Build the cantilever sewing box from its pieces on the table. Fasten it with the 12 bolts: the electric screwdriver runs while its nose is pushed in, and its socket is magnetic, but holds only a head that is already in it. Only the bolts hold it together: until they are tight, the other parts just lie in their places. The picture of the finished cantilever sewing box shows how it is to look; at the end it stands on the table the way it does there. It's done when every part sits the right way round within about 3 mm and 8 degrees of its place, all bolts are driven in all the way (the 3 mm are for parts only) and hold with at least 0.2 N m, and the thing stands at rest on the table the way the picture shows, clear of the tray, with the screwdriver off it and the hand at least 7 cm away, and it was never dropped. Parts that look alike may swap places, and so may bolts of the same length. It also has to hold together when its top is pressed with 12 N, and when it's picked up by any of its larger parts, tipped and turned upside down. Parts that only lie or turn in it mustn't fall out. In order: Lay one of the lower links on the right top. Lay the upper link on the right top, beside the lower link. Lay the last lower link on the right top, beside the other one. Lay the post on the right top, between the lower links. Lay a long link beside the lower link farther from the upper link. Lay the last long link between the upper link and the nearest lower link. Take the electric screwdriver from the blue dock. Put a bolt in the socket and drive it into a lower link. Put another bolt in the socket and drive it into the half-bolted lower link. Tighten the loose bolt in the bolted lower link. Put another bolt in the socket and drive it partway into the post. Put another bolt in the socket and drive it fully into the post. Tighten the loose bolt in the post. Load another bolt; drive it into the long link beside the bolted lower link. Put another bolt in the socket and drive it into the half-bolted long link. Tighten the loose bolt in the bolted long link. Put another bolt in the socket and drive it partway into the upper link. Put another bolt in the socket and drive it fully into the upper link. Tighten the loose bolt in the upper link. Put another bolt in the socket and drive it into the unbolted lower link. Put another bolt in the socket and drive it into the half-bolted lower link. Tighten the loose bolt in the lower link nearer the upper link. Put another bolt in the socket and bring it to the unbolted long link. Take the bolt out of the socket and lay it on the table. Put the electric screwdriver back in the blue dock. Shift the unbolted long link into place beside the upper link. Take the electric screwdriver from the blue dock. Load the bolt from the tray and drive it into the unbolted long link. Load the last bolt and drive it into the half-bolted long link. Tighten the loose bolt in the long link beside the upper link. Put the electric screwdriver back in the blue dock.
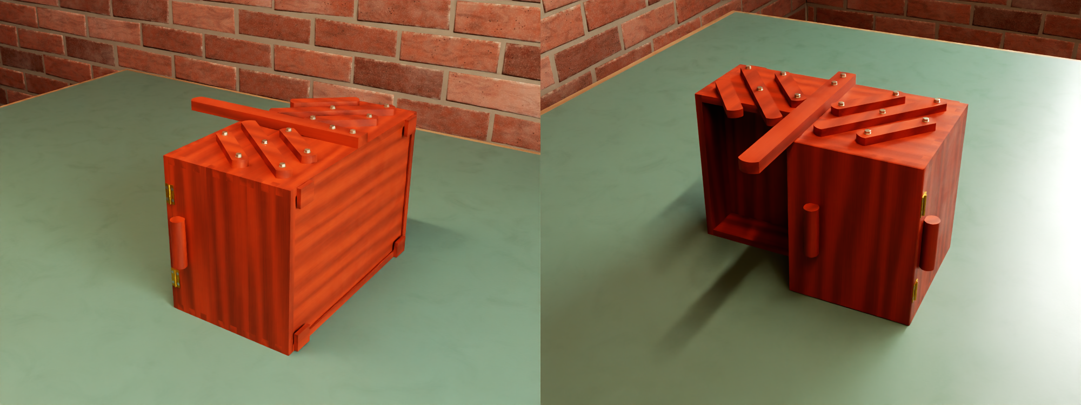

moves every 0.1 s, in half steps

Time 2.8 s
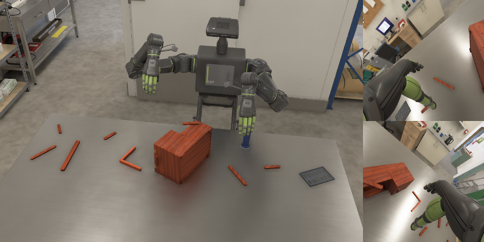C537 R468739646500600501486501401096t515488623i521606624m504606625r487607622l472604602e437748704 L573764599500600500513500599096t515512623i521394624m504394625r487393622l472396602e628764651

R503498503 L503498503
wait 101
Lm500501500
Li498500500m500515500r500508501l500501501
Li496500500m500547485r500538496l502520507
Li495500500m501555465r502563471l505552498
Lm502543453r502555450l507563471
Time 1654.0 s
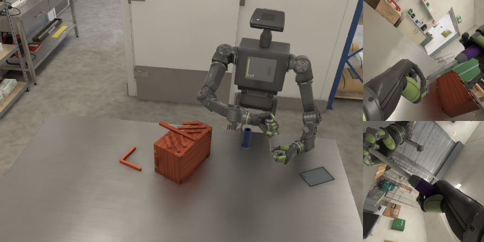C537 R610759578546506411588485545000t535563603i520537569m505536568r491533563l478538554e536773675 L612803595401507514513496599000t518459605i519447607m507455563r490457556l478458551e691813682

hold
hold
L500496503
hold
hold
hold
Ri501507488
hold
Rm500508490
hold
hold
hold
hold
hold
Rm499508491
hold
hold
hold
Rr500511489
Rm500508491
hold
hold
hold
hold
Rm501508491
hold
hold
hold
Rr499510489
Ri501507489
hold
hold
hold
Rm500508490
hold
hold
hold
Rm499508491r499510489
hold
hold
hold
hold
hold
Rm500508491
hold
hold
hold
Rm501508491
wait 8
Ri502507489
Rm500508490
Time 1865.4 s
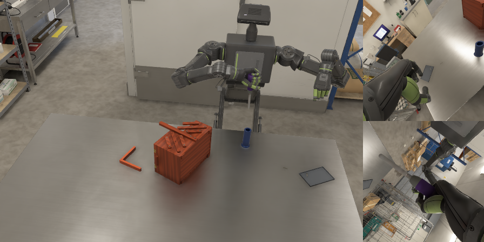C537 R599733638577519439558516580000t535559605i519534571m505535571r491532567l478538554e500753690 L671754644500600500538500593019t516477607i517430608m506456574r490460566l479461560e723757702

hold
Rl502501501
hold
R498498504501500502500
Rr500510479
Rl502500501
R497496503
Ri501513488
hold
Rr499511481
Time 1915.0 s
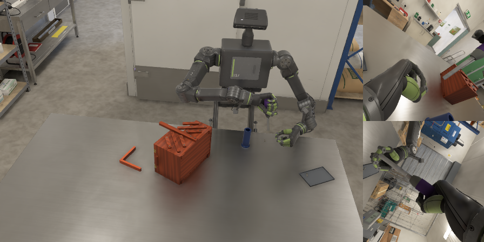C537 R612748603563520425577498564000t535561604i520535571m506534571r491531566l478538555e505758663 L622797616403524508507495600000t518457606i519448608m506455562r490457556l478458551e690807707

R429478527498500507500 L527492486487534472500
R426478527498500507500 L526492484486534470500
R426478527498500507500 L526492484487532469500
R428476529496500508500i501512486l501500500 L527492483488530466500
R429476527496500508500 L527494483486524465500
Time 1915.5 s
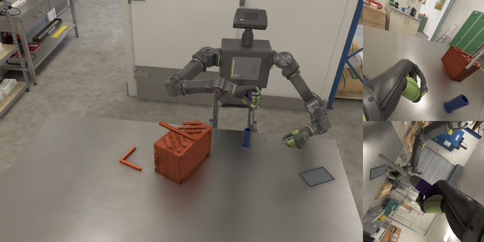C537 R595743609561521424577504563000t535561604i520535571m506534571r491531566l478538555e490754672 L629797613418548530534501594000t518457606i519448608m506455562r490457556l478458551e694796690

R429478527498498507500 L526496481485518460500
R428478526498498507500 L522498482487506459500
R428478526498500507500 L519498482486494457500
R429478527498500507500 L516500484485484460500
R430478529498500507500 L511500485487478462500
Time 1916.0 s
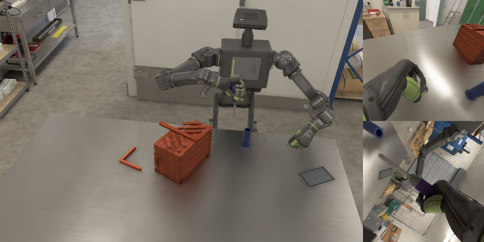C537 R576738616560523423576511563000t535561604i519535571m505534571r491531566l478538555e478752683 L637798607444578527541497591000t518457606i519448608m506455562r490457556l478458551e698786683

R432478528498500507500i502512486 L508506488486474465500
R432480528498500507500l501499500 L507510486486472465500
R435482525498500507500m500508486 L507518486489476471500
R440482521498500507500 L505526488489482478500
R452484517498500504500 L503532495494490487500
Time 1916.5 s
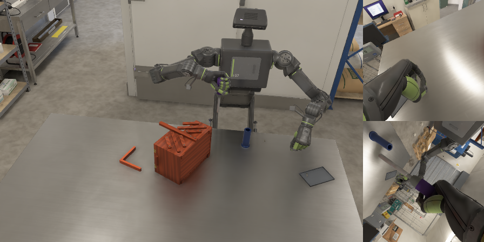C537 R556732624559524423576518563000t535561604i520535571m505534571r491531566l478537555e469749695 L640804602468595506517500599000t518457606i519448608m506455562r490457556l478458551e699785683

R466488512498500504500 L502528499498496494500
R481492508 L501518502
R494496505 L501508504
Rl501501500
hold
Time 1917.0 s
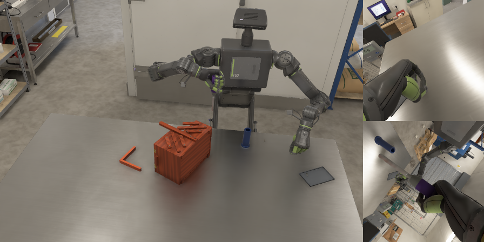C537 R551731626558524422575520563000t535561604i520535571m505534571r491531566l478538555e468749698 L640808602471596504515500599000t518457606i519448608m506455562r490457556l478458551e698786684

Rr498511484
hold
hold
hold
hold
Rr499511484l501500499
hold
hold
hold
hold
Rr500512484
Rl501500500
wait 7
Rr499511484
hold
Rm500509487
Rl502500501
hold
hold
Rr498511484
hold
hold
Rl501500500
hold
hold
Rr499512485
hold
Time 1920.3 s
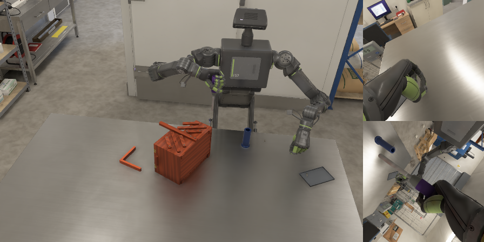C537 R551731626558524422575520563000t535561604i520535571m505534571r491531566l478537555e468749698 L640808602471596504515500599000t518457606i519448608m506455562r490457556l478458551e698786684

Rm501508486
hold
hold
Rm500508486
Rr499511484
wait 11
Rm499508486
hold
hold
Rl501501499
hold
Rm500508486
Rl501500500
hold
hold
hold
hold
hold
Rl501500501
hold
hold
hold
Rm501508485
hold
hold
hold
Rm500508486
hold
hold
hold
hold
Ri501511485l501499500
hold
hold
Rl501500500
hold
hold
hold
Rm499508486l501501500
hold
hold
hold
hold
hold
Rm500508486
Ri502512485
hold
hold
hold
hold
hold
hold
hold
Rm501509487
hold
hold
hold
hold
Rm500508486l501500501
hold
hold
hold
hold
L500498503500502500500
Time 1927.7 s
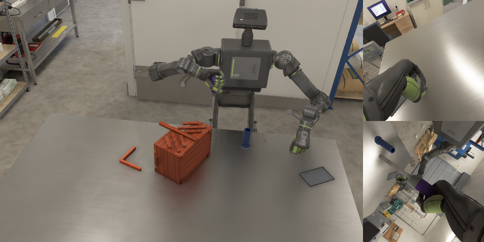C537 R551731626558524422575520563000t535561604i520535571m506534571r491531566l478538555e468749698 L640808602471596504515500599000t518457606i519448608m506455562r490457556l478458551e698786684

Rm499508486 L496500511499510498500
Rl501500500 L491504523496522498500t501490494i502511493m500500499r500499499l500500499
L482508538496536498500t501489493
L477510550495548497500i503512492m500500501l501500500
L473514561493558495500t500493496i501508495m500501504r500501502l501501503
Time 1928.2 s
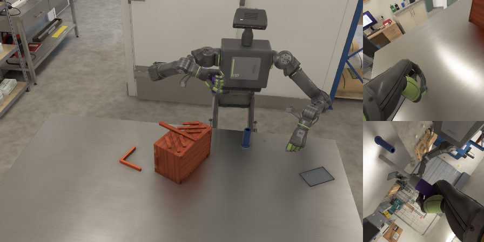C537 R551731626558524422575520563000t535561604i520535571m505534571r491531566l478538555e468749698 L637810609475596508540503592000t519457606i520448608m506455562r490457555l478458550e701786687

L470516567493566495500t499500499i500500498m500502507r500504505l501503504
L468518568493568495500t499505501i499496500m500503509r500503510l501502509
Rm500508486 L468516568493568495500t499506501i498495500m500501508
L469516570493568495500m500499506l500500505
L468516571493570495500t500503500i500498500m500499502r500500502
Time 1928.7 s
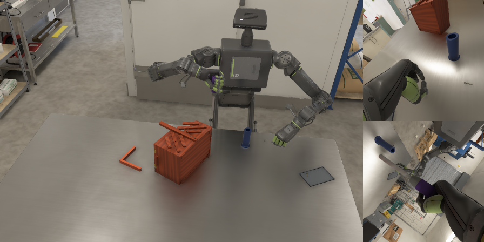C537 R551731625558524422575520563000t535561604i520535571m505534571r491531566l478538555e468749698 L629815628487598514586504550000t517462607i519444608m506457573r490460565l479461559e702786689

Ri501512486 L469516570493568495500i500499500m500499501r500500501
L469516570493568495500t500501500i500499500
L468520571493568495500
L470524564495564497500
L480532545497546497500
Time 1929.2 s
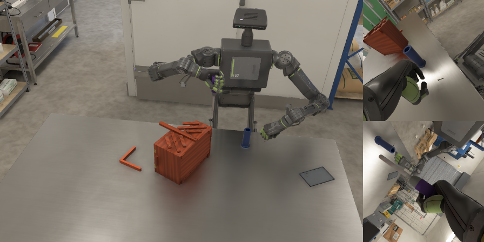C537 R551731626558524422575520563000t535561604i519535571m505534571r491531566l478538555e468749698 L621821646500599511599501489000t517464607i519442608m506456574r490460566l479461560e697789685

L490536526499524498500
L497532513499508498500
Rm501508486l501500499 L501522504
L501510502
Ri502511485
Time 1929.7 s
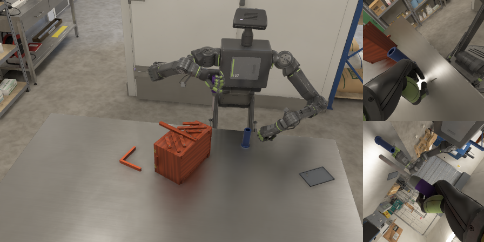C537 R551731626558524422575520563000t535561604i519535571m506534571r491531566l478538554e468749698 L620828649502599510598500478000t517464607i519442608m506456574r490460566l479461560e695791686

Rl501500500
hold
hold
Rm500508486
hold
hold
hold
hold
Rl501500501
Rm499508487
Rr498511485
hold
hold
hold
hold
hold
Rr499511485
Rm500508486
hold
Rl501501500
hold
hold
hold
Rm501508487l501500500
hold
hold
hold
hold
hold
hold
Rm500508486
hold
Rr499511485
hold
hold
Rm499508487l501499500
hold
hold
hold
hold
hold
Rl501501500
hold
Rm500508487
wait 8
Ri501512486m501508487
hold
hold
hold
hold
hold
Rm500508486
hold
Rl501500500
hold
hold
Ri502511485
hold
hold
Rm499508487
hold
hold
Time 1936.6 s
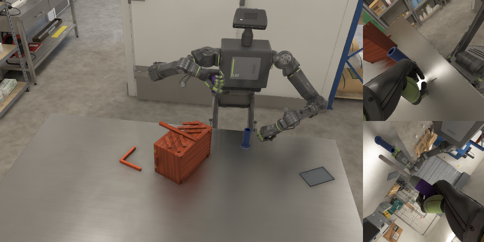C537 R551731626558524422575520563000t535561604i520535571m505534571r491531566l478538554e468749698 L620828649502599510598500479000t517464607i519442608m506456574r490460566l479461560e695791686

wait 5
Rm500508486l501500501
hold
hold
L505498496500492500500
L511496488498480501500
L520496481497466500500
Rl501500500 L527494473496452498500
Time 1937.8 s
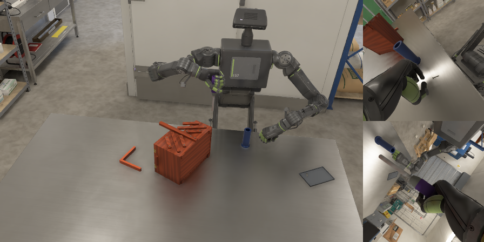C537 R551731626558524422575520563000t535561604i520535571m505534571r491531566l478538555e468749698 L622828646501600510600499497000t517464607i519442608m506456574r490460566l479461560e698790688

L530494465496440498500
Rm501508487 L534492459495432497500
Ri501512485 L537492457495428497500
L535492458495428497500
L535492458495426497500
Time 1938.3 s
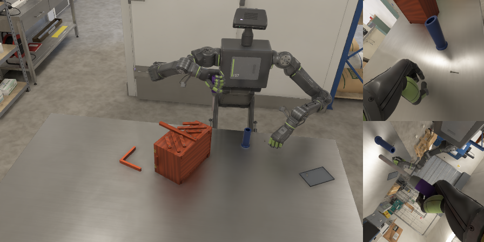C537 R551731626558524422575520563000t535561604i519535571m506534571r491531566l478538555e468749698 L631826634499600505581498558000t517464607i519442608m506456574r490460566l479461560e705788696

L535490458495428497500
L537492459496428498500
Rm500508486 L537492459496426498500
L537492457496426498500
L534490456496426501500
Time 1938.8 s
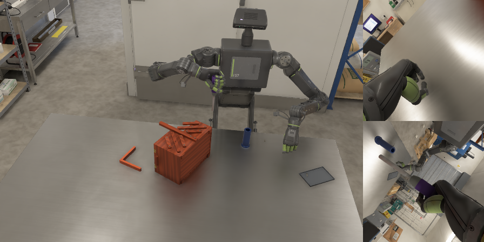C537 R551731626558524422575520563000t535561604i519535571m506534571r491531566l478538555e468749698 L641825621498600501526500597000t517464607i519442608m506456574r490460566l479461560e702792698

L535492458497426500500
Rl501500499 L535494458497426500500
L537492457497426500500
L535492458497426503500
Rm499508487l501500500 L535492458497426503500
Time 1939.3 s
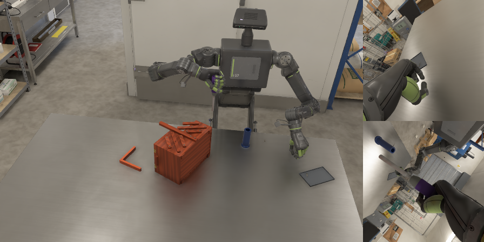C537 R551731625558524422575520563000t535561604i519535571m506534571r491531566l478537554e468749698 L651823609497600495458503591000t517464607i519442608m506456574r490460566l479461560e690800691

L535492458497428503500
L534490456498428504500
L534490456498426504500
Ri502511485 L534494459498426504500
L537498459498428504500
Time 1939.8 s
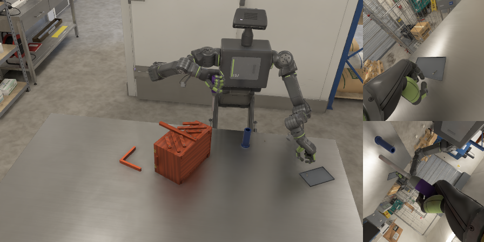C537 R551731625558524422575520563000t535561604i520535571m505534571r491531566l478537554e468749698 L661821597497600491410501543000t517464607i519442608m506456574r490460566l479461560e674800679

L530510467498442501500
Rm500508487 L519526479500460500500
L510532490500478500500
L503526497
L501514502
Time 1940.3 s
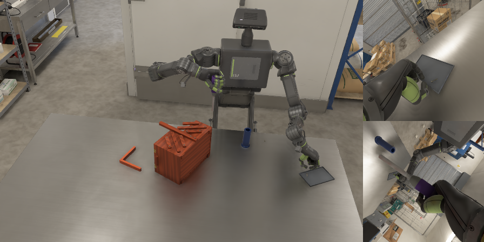C537 R551731625558524422575520563000t535561604i520535571m505534571r491531566l478537554e468749698 L664827592499600490402501519000t517464607i519442608m506456574r490460566l479461560e665798672

L500504503498500501500
Rl501501501
hold
Rm501508486
hold
hold
Rl501500500
hold
hold
Rm500508487
hold
hold
hold
hold
hold
Rm499508486l501499500
hold
hold
hold
hold
hold
Rl501501500
hold
hold
Rm500508487
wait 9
Rm501508487
Ri501511485
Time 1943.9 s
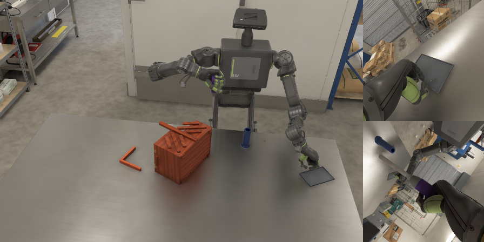C537 R551731626558524422575520563000t535561604i520535571m505534571r491531566l478538554e468749698 L664828592498599490402500519000t517464607i519442608m506456574r490460566l479461560e665798673

Rl501500500 L502498499
L502500499
L500500497
L499502496499500498500
Rm500508486 L501502494
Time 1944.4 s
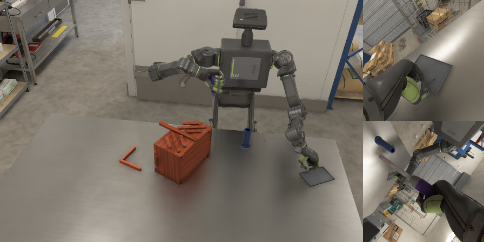C537 R551731626558524422575520563000t535561604i519535571m506534571r491531566l478538554e468749698 L664829591499599489402501519000t517464607i519442608m506456574r490460566l479461560e664798672

L501502494
L499502493
L499504493500500497500
L499504493
L501504494
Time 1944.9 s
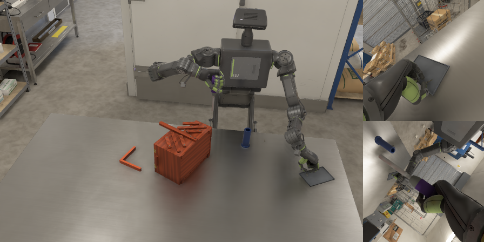C537 R551731626558524422575520563000t535561604i519535571m506534571r491531566l478538554e468749698 L663830589500599489402502519000t517464607i519442608m506456574r490460566l479461560e663797671

Rm499508487 L501504494
L499504493
L499502493
L499502493499500498500
L501504494
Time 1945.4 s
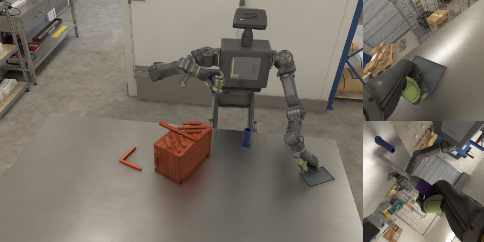C537 R551731626558524422575520563000t535561604i519535571m505534571r491531566l478538554e468749698 L663832586501599489402503519000t517464607i519442608m506456574r490460566l479461560e661796669

L500506497
L501508502
L501508502
Rm500508486 L501506502
L501504502
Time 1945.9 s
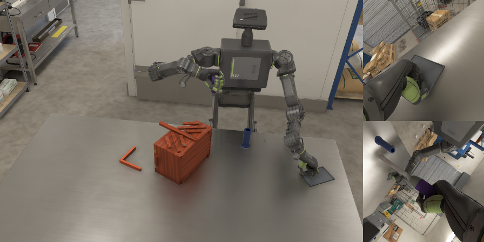C537 R551731626558524422575520563000t535561604i519535571m505534571r491531566l478538554e468749698 L663834586501599489402503519000t517464607i519442608m506456574r490460566l479461560e660796669

Ri502511485
L503502503
L501504502
L501498502
hold
Rm501508487
hold
